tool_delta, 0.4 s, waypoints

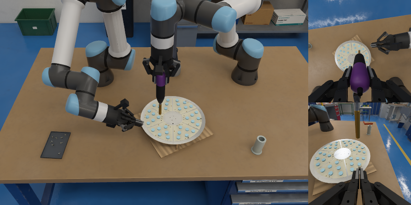R -68 881 767, 86 50 11, 13 -1 -99, 2. L 28 651 786, -1 100 0, -99 -1 12, 35. Camera 1034, 0 70 71, 100 0 0

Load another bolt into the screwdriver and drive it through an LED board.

R544499547540526483498 L500501499500500500490
